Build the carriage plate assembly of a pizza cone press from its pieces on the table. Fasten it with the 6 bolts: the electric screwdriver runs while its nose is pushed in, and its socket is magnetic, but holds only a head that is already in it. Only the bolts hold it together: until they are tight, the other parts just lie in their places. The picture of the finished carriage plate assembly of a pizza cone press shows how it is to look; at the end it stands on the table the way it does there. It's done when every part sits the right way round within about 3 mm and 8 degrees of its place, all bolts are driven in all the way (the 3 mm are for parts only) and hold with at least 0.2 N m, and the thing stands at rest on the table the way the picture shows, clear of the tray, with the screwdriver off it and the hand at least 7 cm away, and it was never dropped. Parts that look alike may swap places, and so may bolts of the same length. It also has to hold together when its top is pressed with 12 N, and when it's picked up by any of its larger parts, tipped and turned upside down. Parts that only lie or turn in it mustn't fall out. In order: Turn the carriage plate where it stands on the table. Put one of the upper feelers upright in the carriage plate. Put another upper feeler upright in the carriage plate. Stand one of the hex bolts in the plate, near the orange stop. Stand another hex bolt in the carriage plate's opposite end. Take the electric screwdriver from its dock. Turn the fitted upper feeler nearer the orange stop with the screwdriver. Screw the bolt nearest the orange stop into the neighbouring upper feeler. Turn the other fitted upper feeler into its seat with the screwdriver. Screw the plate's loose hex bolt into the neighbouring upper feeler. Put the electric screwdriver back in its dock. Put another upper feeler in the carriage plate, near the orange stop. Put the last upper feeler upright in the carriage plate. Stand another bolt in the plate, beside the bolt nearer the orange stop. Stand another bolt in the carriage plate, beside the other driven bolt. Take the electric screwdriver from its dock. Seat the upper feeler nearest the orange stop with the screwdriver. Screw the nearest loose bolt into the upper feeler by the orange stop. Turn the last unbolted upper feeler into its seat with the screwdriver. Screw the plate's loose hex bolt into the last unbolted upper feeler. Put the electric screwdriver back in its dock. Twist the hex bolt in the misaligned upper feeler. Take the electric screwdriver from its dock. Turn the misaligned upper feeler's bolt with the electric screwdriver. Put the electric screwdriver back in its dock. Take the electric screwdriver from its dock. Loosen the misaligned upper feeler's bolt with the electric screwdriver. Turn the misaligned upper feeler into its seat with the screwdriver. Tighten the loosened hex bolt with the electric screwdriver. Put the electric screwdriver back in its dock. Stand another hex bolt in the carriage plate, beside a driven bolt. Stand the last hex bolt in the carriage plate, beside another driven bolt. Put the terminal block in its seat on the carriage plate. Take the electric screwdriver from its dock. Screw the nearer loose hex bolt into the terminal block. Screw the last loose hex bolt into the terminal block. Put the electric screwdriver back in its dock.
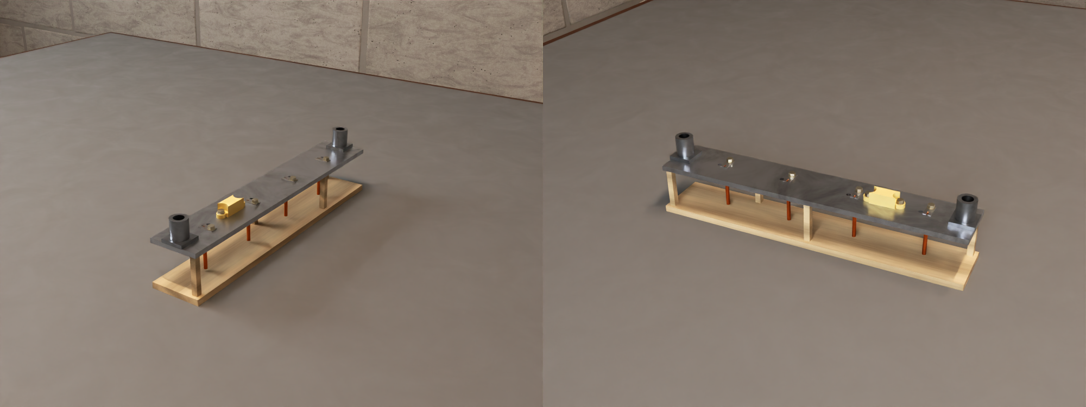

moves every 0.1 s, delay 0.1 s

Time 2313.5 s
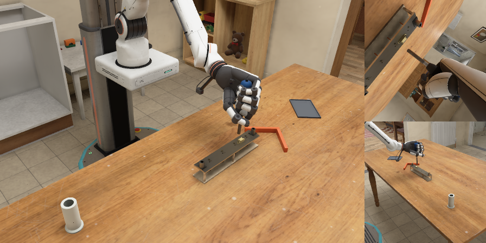C534 R545629447487516402597522490000t549592645i529558591m508555594r487549588l471546585e474534570

R466489484501508501500
R459494481501510501500l499508484
R458497479501511501500
R458497478501511501500
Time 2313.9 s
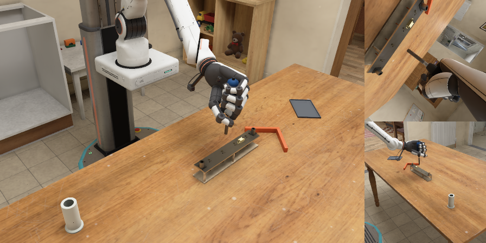C534 R529625439475516405595523479000t549592645i529558591m508555594r487549588l471546585e469532570

R457497478501511501500
R456496479500512502500
R456497479500512502500
R456497479501511501500
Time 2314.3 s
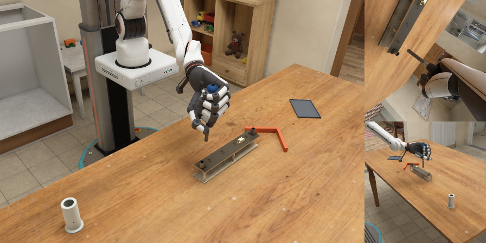C534 R510624429459515410589525463000t549592645i529558591m508555594r487549588l471546585e466533567

R456499479501511500500
R456500478501511500500
R456501478501511501500m499510489
R456498478500511500500
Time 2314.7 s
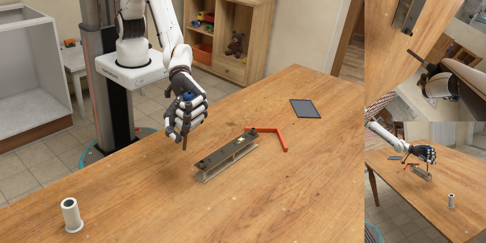C534 R490624419445515418582527450000t549592645i529558591m508555593r487549588l471546585e464535563

R456499480501511500500
R457498480501510500500r498509488
R457499479500510500500
R457499477500510500500
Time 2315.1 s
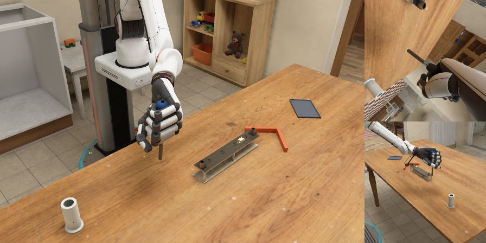C534 R470624410432515428573527437000t549592645i529558591m507555593r486549588l471546585e461538557

R458499477500510499500
R458498477500510499500
R458500479500510499500
R457500480500509498500
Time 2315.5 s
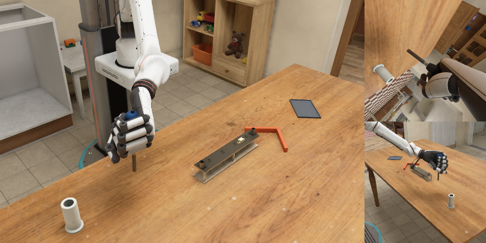C534 R450624399422515439562527427000t549592645i529558591m507555593r486549588l471546585e458544549

R456498482499509498500
R456497482499509498500
R456498481499509498500
R456498481499508498500r499509488
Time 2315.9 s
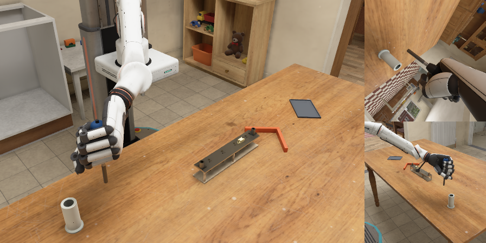C534 R430624391414516451552525418000t549592645i529558591m507555593r486549588l471546585e453550541

R459498483498507498500
R465499486498506498500m500510490l498508485
R474500489498504499500
R484501494498502499500
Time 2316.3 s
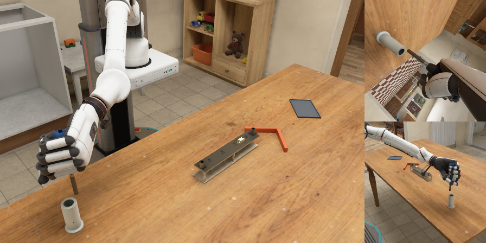C534 R412624384410517461542522412000t549592645i529559591m508555594r487549588l471546585e448559534

R493502498
R498501501
hold
hold
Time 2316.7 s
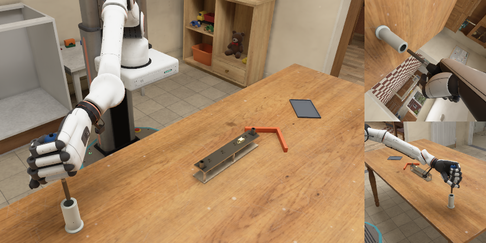C534 R409626382409517462541521411000t549592645i529559591m508555594r487549588l471546585e447562532

hold
R500499501500500499500
Rl499508484
Ri501507493
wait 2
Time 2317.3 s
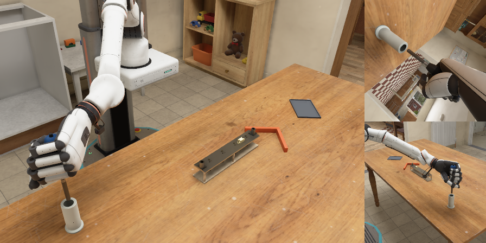C534 R409626382409517461541521411000t549592645i529558591m508555594r487549588l471546585e447562532

hold
hold
hold
hold
Ri500508493
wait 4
R500499503
R500500504m500509489
R499503504499500499500
R499508504
R498514504
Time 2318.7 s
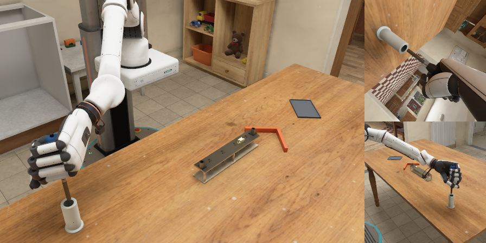C534 R409627383409516461542520411000t549592645i529558591m508554593r487549588l471546585e447562532

R499519503
R499522502l499509485
R501523501m500510490
R501523502
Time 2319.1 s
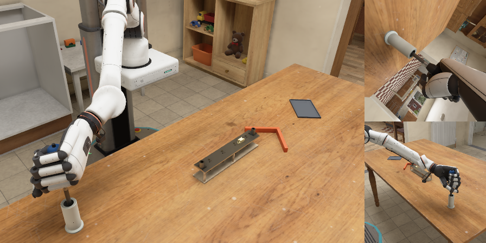C534 R409634383409516461541520411000t549592645i529558591m508554593r487549588l471546585e447565530

R501521502
R500517501
R499510501
R499504501
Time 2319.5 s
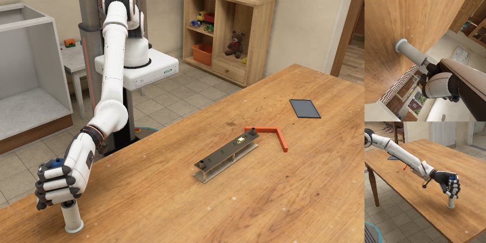C534 R409645383409516462541520411000t549592645i529558591m508555593r487549588l471546585e447570528

Rl498508485
hold
hold
hold
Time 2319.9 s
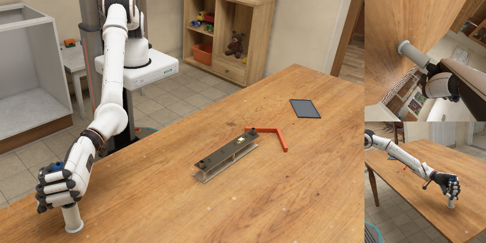C534 R409647383409516461541520411000t549592645i529558591m508555593r487549588l471546585e447571527

R500498502m499510490
hold
R500499502
R501501502
R501503502
R500503502
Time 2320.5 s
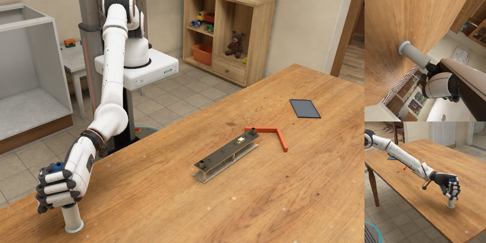C534 R409648384409516461541520411000t549592645i529558591m508555593r487549588l471546585e447571527

R499502502
R500498502
hold
hold
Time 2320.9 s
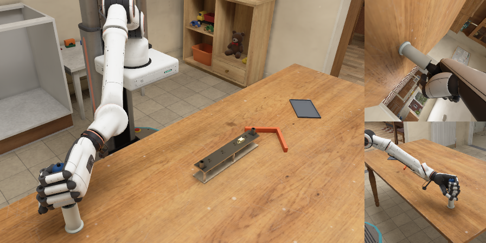C534 R409648384409517462541520411000t549592645i529558591m507555594r487549588l471546585e447571527

Rm500510490
Rl499509485
hold
R500498501500500500500t500501500i500500501m500501498r500502497l500504495
Rt498491510i499492522m500500508r500502499
Rt496463528i500505562m500508542r499499517l500502504
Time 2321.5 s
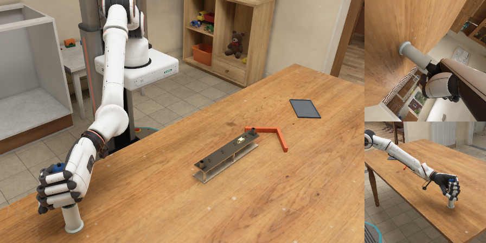C534 R409648384409516462541520411000t549591646i529557592m508554595r487548589l470547586e447572527

Rt481418532i502550583m499541572r497527566l499507537
Rt475413518i503593563m498583570r495574581l494544565
Rt481446505i501578524r497591559l489593552
Rt488469495i499543498m499552510l492588520
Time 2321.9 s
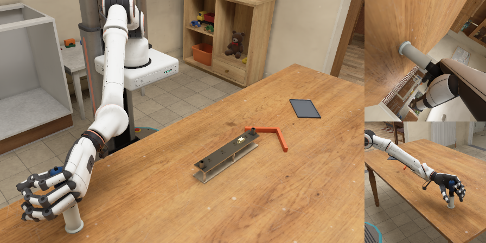C534 R409648384409516462541520411092t529505680i531624681m506613676r483595669l465570644e447572527

Rt494486496i499514496m500523500r501527500l499546496
Rt496489497r500515498l501513495
Ri500503499r499512498l500508496
R502499503
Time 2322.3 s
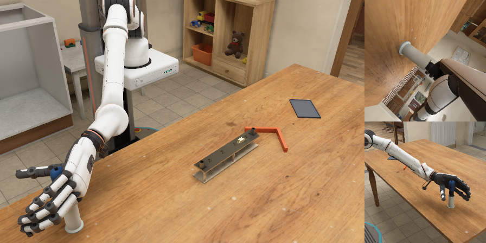C534 R409648384409517462541520411136t521485675i530648677m506648678r483645673l461641649e447572527

R507498505
R515496509
R522494514
R525493517
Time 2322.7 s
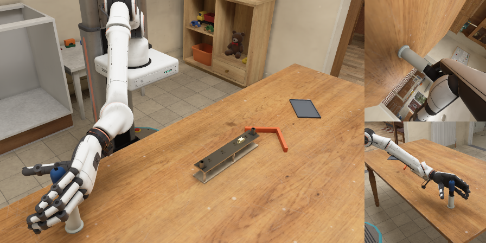C534 R413647386409517461542520411136t521484675i530649677m506649678r482650672l461646646e448570528

R526494518
R527495518
R528494518
R527494518
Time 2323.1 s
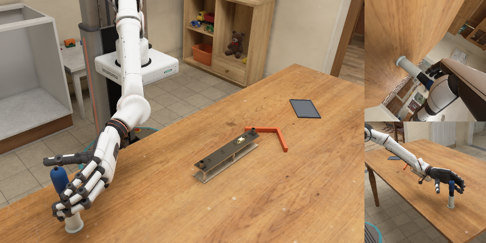C534 R425645393410517461542520411136t521484675i530649677m506649678r482650672l461646646e454563532

R525496517
R519498512
R511498507
R505498504
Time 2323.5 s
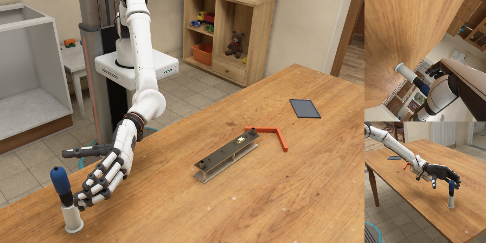C534 R435644399409517461542520411136t521484675i530649677m506649678r482650672l461646646e459559535

hold
hold
hold
R500499501
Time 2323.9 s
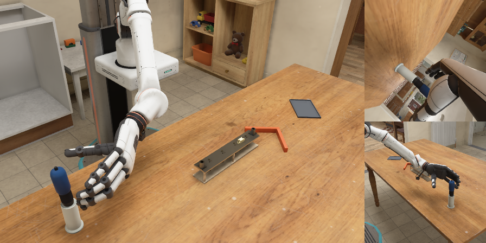C534 R436644400409517462541520411136t521484675i530649677m506649678r482650672l461646646e459559536

hold
hold
hold
hold
